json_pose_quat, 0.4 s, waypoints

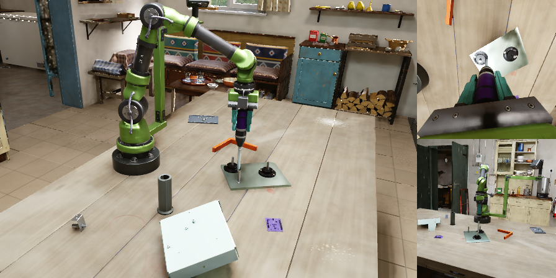R 352 113 939, 1 0 -100, 96 28 1, 37. Camera 668 -895 1361, -36 84 -41, 91 41 4
{"arm": {"position": [0.352, 0.113, 0.939], "rotation": [0.006, 0.602, 0.799, 0.003], "gripper": 0.037}}

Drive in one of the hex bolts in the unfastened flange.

{"arm": {"position": [0.351, 0.115, 0.935], "rotation": [0.003, 0.602, 0.798, 0.005], "gripper": 0.027}}
